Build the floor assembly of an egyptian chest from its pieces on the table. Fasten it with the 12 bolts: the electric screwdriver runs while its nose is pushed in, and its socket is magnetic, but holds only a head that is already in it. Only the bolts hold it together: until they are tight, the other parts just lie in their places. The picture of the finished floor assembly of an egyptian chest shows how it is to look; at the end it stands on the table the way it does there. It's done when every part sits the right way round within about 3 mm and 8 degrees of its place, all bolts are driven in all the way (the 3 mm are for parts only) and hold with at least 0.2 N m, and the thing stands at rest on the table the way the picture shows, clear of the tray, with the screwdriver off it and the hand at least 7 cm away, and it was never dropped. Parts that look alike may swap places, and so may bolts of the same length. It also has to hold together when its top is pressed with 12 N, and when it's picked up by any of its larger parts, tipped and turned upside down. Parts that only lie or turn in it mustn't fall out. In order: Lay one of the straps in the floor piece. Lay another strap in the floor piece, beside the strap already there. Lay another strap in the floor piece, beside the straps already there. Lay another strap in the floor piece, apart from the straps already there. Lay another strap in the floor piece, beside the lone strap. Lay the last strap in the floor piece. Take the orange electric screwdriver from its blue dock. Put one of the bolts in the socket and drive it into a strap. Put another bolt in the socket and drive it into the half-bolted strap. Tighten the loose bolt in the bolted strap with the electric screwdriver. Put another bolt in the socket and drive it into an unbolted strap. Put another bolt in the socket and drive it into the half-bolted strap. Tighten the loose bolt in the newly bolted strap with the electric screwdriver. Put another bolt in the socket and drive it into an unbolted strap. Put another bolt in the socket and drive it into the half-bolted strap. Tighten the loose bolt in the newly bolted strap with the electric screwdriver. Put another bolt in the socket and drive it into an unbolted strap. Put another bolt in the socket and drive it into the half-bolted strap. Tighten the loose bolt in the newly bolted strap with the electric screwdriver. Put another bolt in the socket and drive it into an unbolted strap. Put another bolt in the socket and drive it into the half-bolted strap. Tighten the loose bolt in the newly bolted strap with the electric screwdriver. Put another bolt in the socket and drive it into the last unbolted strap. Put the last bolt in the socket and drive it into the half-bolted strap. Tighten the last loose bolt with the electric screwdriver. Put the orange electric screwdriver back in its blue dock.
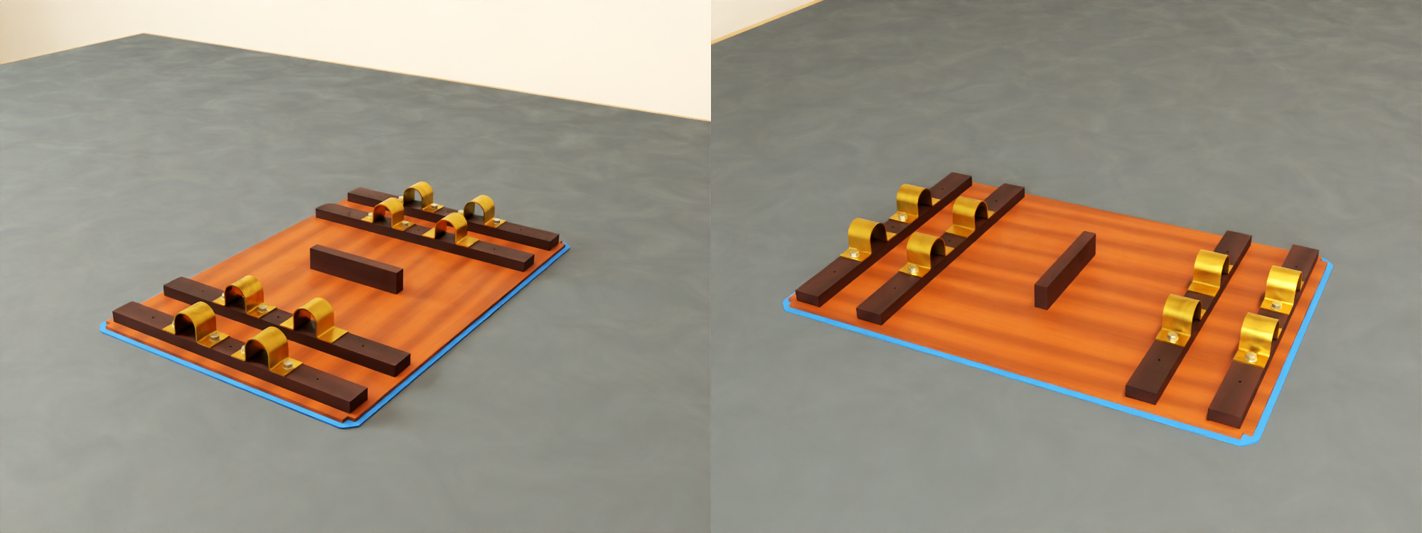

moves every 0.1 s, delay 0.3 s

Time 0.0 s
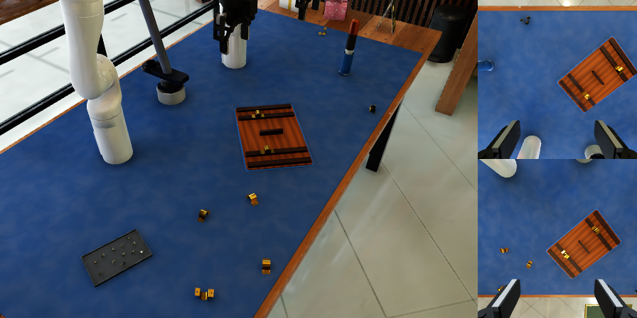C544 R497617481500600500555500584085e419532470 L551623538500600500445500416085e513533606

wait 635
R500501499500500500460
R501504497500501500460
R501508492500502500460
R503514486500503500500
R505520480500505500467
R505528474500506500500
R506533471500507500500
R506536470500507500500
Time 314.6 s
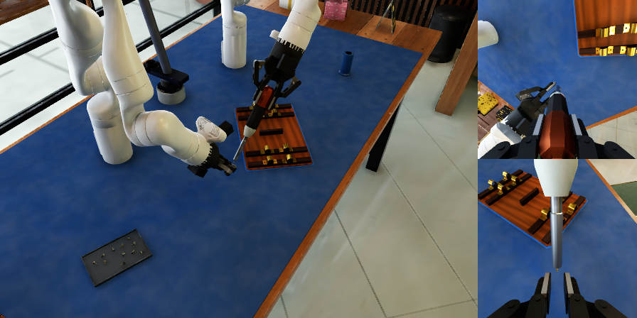C544 R493684440546577543568501427016e431550423 L515645461459583462591541491030e523551560

R471495478495497504500 L502493503495527483500
R464499474493496505500 L502494502495530482500
R460503472492496506500 L502497501497531483500
R458505470491496506500 L501500501498532484500
R458506469491495507500 L502501501499533484500
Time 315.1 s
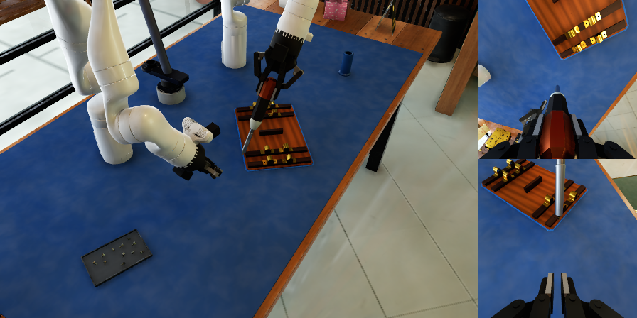C544 R482681431542582539570498428008e426546427 L517641463468590471587516454030e520550559

R458506468490495508500 L501503502500533485500
R459507469490495508500e499497505 L501505501501533486500
R457508469491495508500 L501508501502533488500
R456508469491495508500 L500509500503533489500
R456509468491495508500 L500511501503531490500
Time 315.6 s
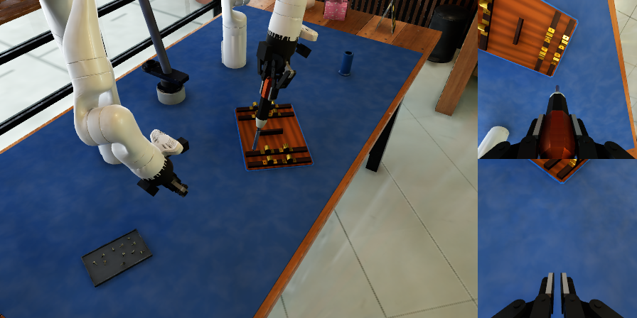C544 R461684415530591528575495435008e421543430 L518642464483597485547495412030e518553554

R458509468491495508500 L499513500503528491500
R458511468492495508500 L501513500503523493500
R460512469492495508500 L500515501504517495500
R461514471492495508500e504507489 L501515502502511497500
R463513472492495508500 L500513501501506498500
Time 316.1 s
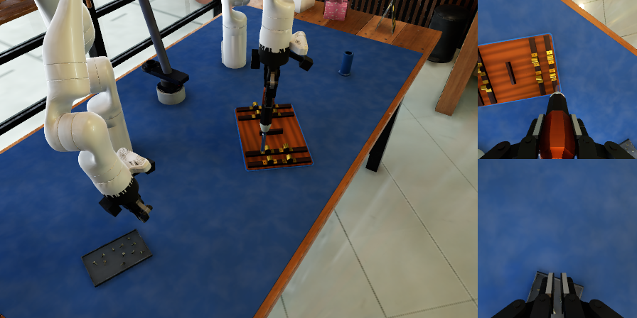C544 R438688398516598515582495442008e418543429 L519647464496600496492496400030e515559546

R468514476494496507500 L500509501
R474514480495497506500 L499505500
R481514486496498504500
R487513491497499503500e494507489
R494510496
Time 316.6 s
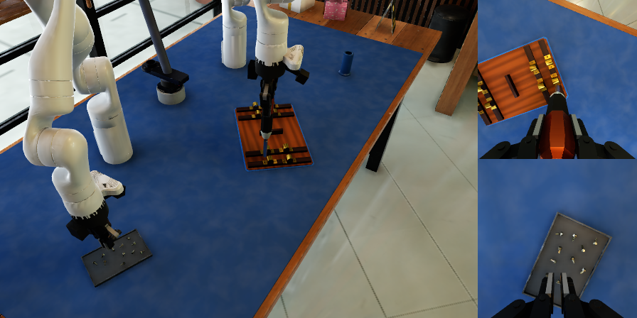C544 R420695384503600503587499450008e418547423 L519654465500600500477500403030e514562542

R499507499
hold
hold
R500500500
hold
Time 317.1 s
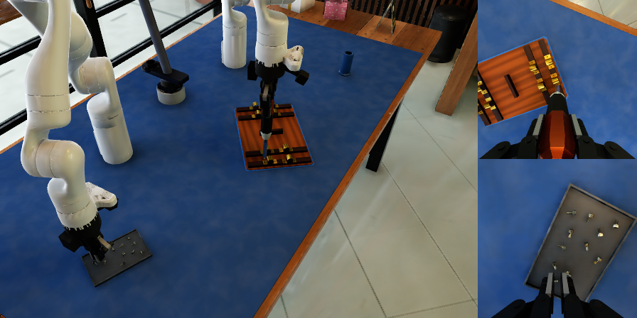C544 R415700381500600500587500451008e416550417 L519655465500600500477500403030e514562542

hold
hold
hold
hold
hold
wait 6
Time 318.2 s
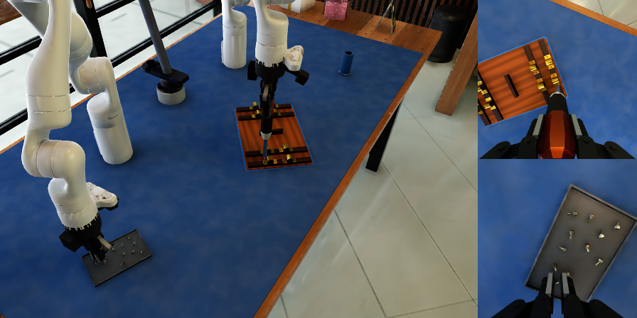C544 R415700381500600500587500451008e417550417 L519655465500600500477500403030e514562542

hold
hold
hold
hold
hold
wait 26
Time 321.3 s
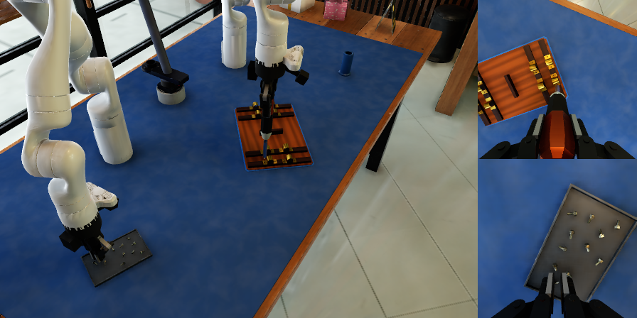C544 R415700381500600500587500451008e417550417 L519655465500600500477500403030e514562542

hold
hold
hold
hold
hold
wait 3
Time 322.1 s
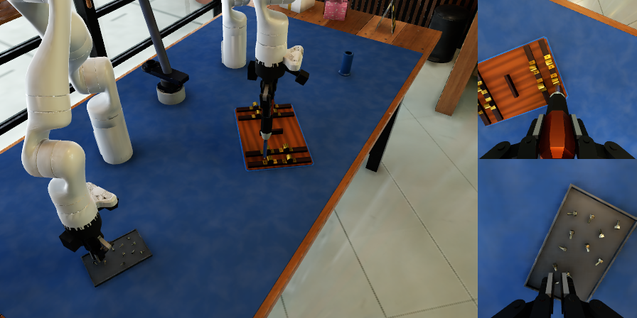C544 R415700381500600500587500451008e417550417 L519655465500600500477500403030e514562542

hold
hold
hold
hold
hold
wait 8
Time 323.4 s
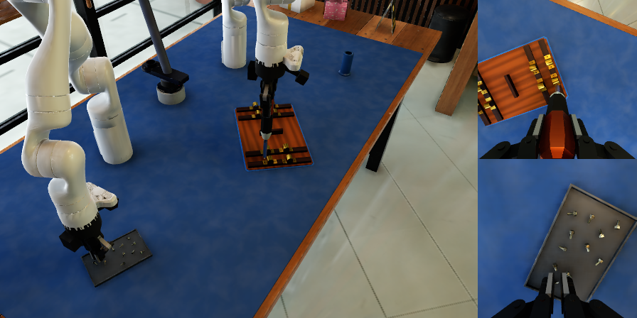C544 R415700381500600500587500451008e417550417 L519655465500600500477500403030e514562542

hold
hold
hold
hold
hold
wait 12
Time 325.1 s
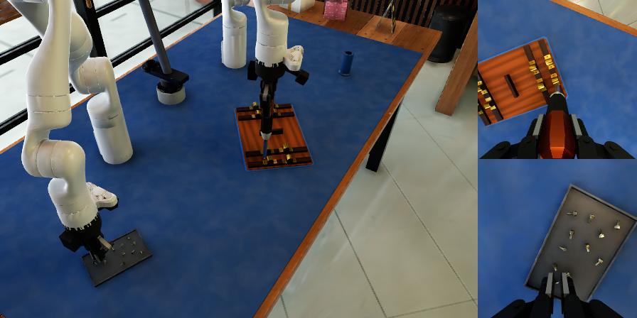C544 R415700381500600500587500451008e417550417 L519655465500600500477500403030e514562542

hold
hold
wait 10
R500500500500499500500
R500501500500498500500 L501501500
R499503501500498500500 L501502500
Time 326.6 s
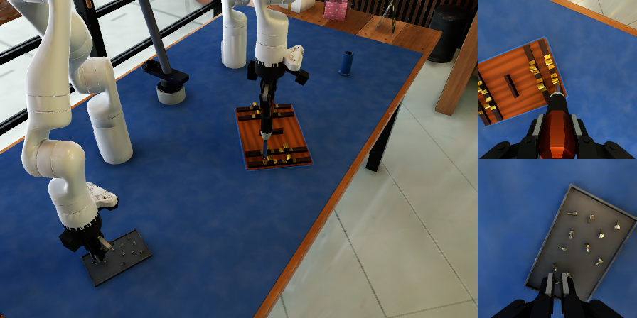C544 R415700381500600500587500451008e417550417 L519655465500600500477500403030e514562542

R499505502500497500500 L500504500
R499506501500497500500e493503495 L500505500
R500506501 L500506501
R499506500 L500505501
R500504501 L500504500
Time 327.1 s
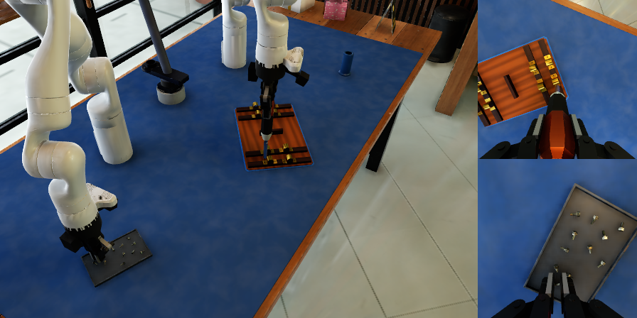C544 R415702381500600500589500454008e416551416 L519656465500600500477500403030e514562542

R500502501 L500503499
L500502500
L500501500
hold
hold
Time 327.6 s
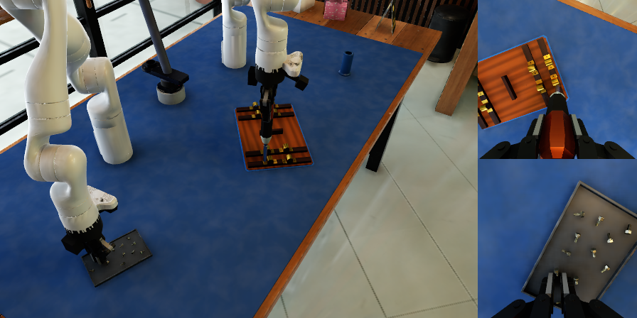C544 R415704381500600500589500455008e414552414 L519659465500600500477500403030e515563542

R500501501500499500495
hold
hold
hold
hold
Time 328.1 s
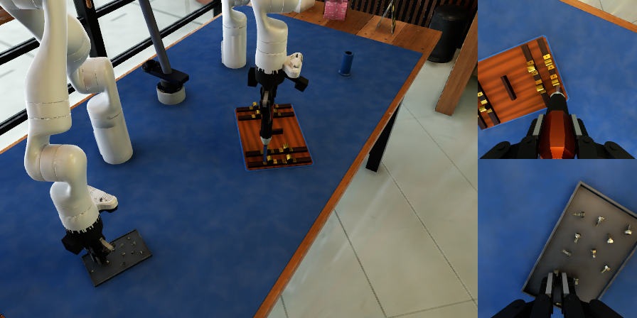C544 R415704381500600500590500456008e414552414 L519660465500600500477500403030e515563542

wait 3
R500500501
R500496501
R500492501
R500489499
R500490500
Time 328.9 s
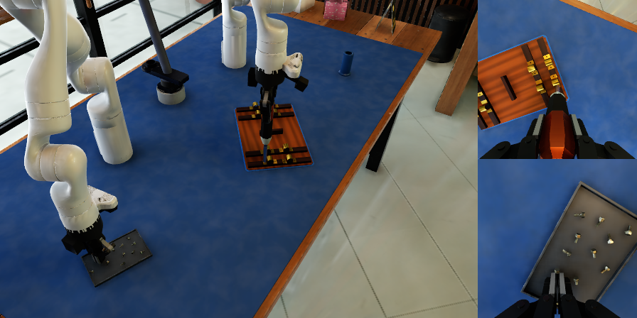C544 R415704381500600500590500456002e414552414 L519660465500600500477500403030e515563542

hold
R500498500
hold
hold
hold
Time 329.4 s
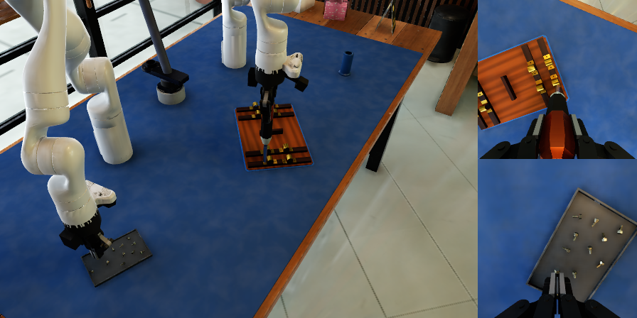C544 R415700382500600500590500456002e414549418 L519660465500600500477500403030e515563542

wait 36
L501499500
L501499499
L501500499
L501502500
hold
L501502501
hold
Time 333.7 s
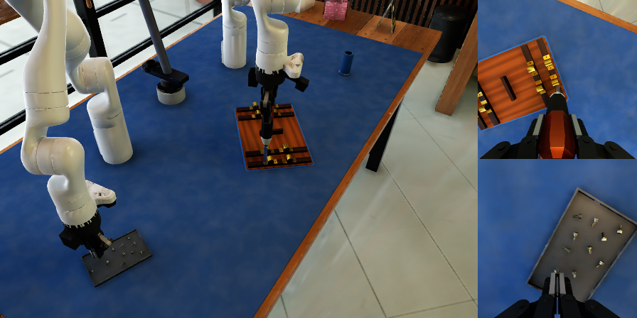C544 R415699382500600500590500456002e414549418 L519660464500600500477500403030e515563542

hold
hold
hold
hold
hold
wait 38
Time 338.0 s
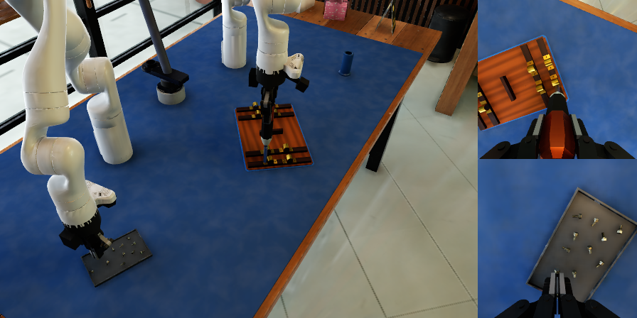C544 R415699382500600500590500456002e414549418 L519660465500600499477499403030e515563542

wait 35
R502497501 L500504500
R505494503501501499500 L500505500
R511489507502502498500 L500506500
R518487511504503497500 L500506500
R526484516505503495500
R531483521506504494500
R536483526507505493500
R539484528508505493500
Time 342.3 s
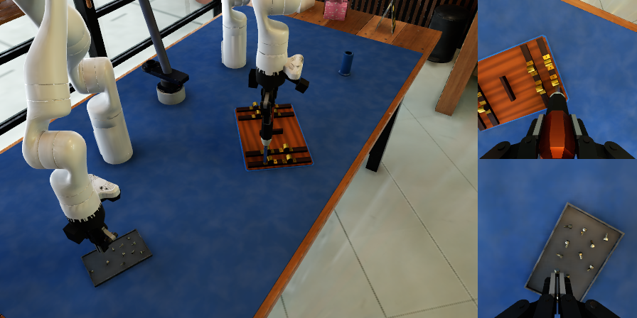C544 R419695384502600502589499454002e414547421 L519661465500600499477499403030e515563541

R541486528508505492500
R541488527508506492500
R540490528509506492500
R540491529509505493500
R540493529509505493500
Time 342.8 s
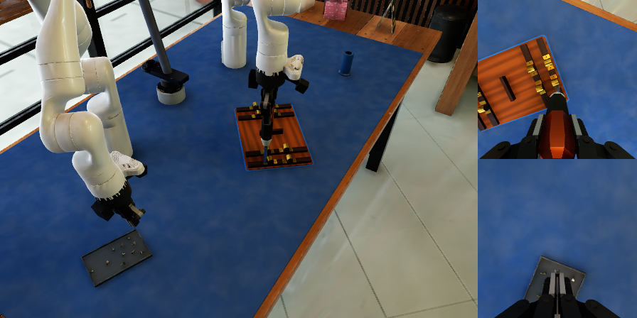C544 R438687398514598514584495446002e415543429 L519661465500600500477499403030e515563541

R541496529509505493500
R541497529509505492500 L500501500
R541498528509505493500 L500500501
R540500528509505493500 L499500501
R540502528510505493500e510510485
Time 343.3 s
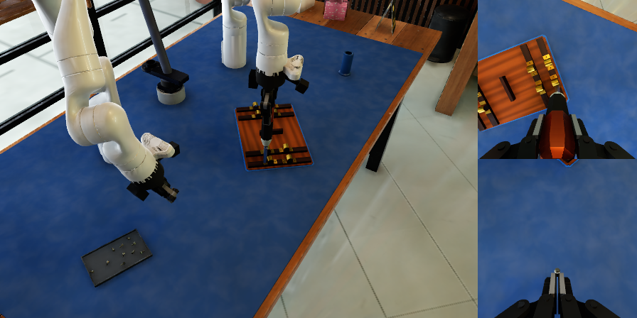C544 R459683413528592527577495437002e416543430 L519661465500600500477499403030e515563541

R539503528509505493500 L500501500
R537503526508504494500
R532503525507504496500
R526503522505503497500
R518503518503502498500
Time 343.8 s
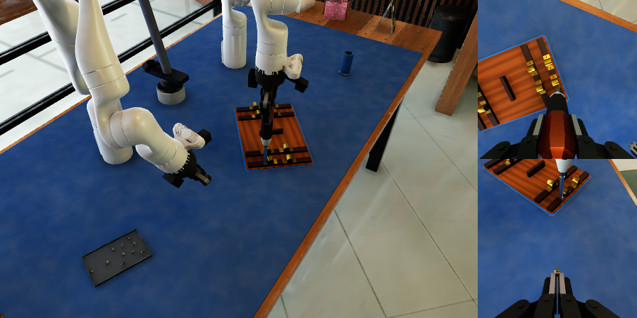C544 R480682428540583538571498430002e421547424 L519660465500600499477499403030e515563542

R512503512501501498500
R506502507
R503501504
hold
R500500501
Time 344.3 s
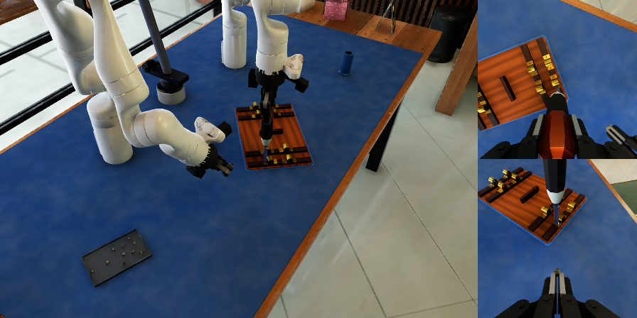C544 R492684439546578543568500427002e425550419 L519660465500600499477499403030e515563542

R500500500
hold
hold
hold
hold
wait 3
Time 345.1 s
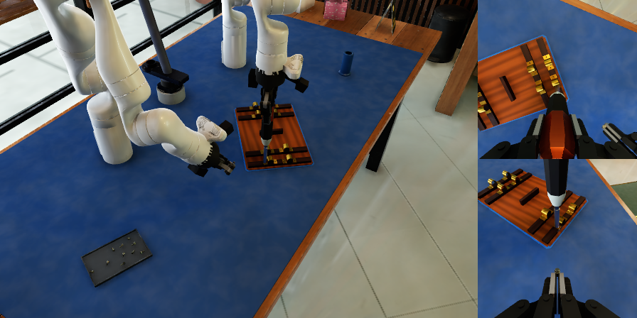C544 R493684440546578543568500427002e426551419 L519660465500600499477499403030e515563542

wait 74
L500501500
hold
L496501501499500497500e489496501
L492501503498500494500
L485501506496500489500
L481503508495500487500
L477504510493500484500
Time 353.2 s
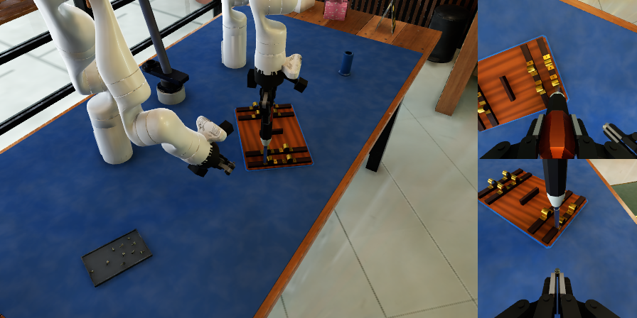C544 R493684440546577543568500427002e425551419 L518661465502600498477499403030e514562542

L474506511493500483500
L475508511493500483500
L477510510494500485500
L479511509495500487500
L480512509495500487500
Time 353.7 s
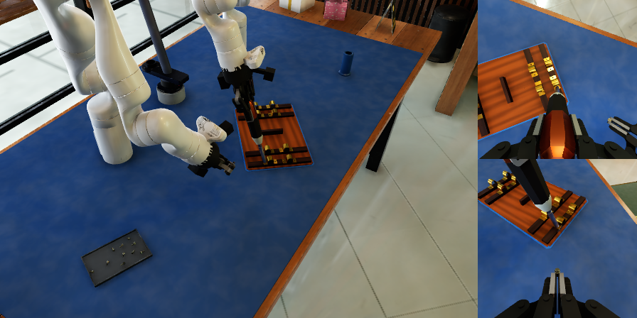C544 R493684440546577543568500427002e426551419 L506663470531594487476494403030e494553550

L483512508496500489500
L487509507497500491500
L492503505498500495500
L496496503
L498491501
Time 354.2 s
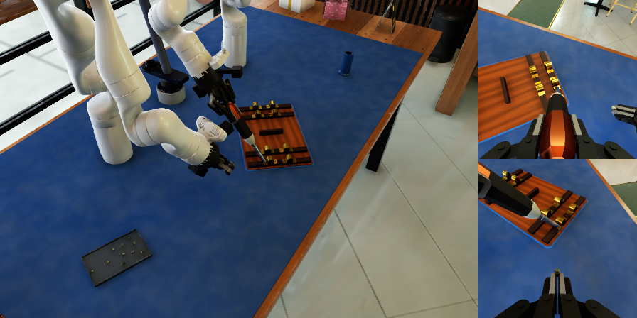C544 R493684440546577543568500427002e426551419 L496668474554581477474490404030e471555552

L497491500
L496494500
hold
hold
L500499500
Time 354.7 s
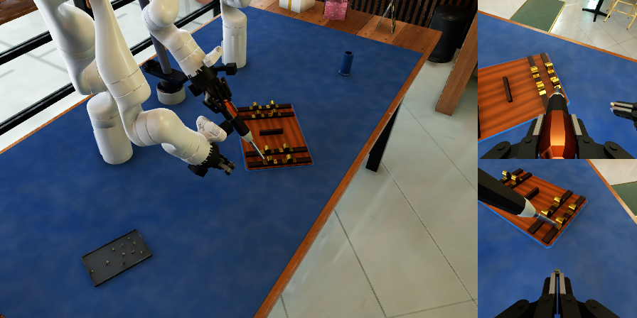C544 R493684440546578543568500427002e426551419 L494666475556580477474490404030e468555554

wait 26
L500498500
L499496500
L499492500499500501500
L500487500498500503500
L503481501497499506500
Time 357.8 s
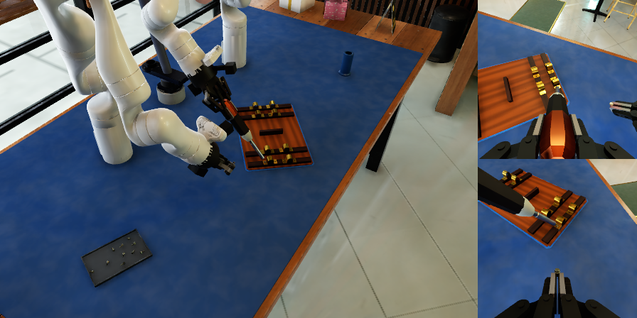C544 R493684440546578543568500427002e426551419 L494666475556580477474490404030e467555554

L507476501495499510500
L512473502492498515500
L516473502491498519500
L517474501491497521500
L517478500492497521500
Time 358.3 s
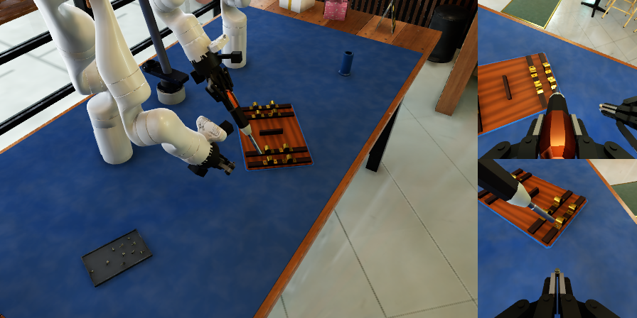C544 R493684440546578543568500427002e426551419 L495657475547584472476481405030e474549560

L517482499492497520500
L516485497493497519500
L514488497494498518500
L514492496496498517500
L515495496496498517500
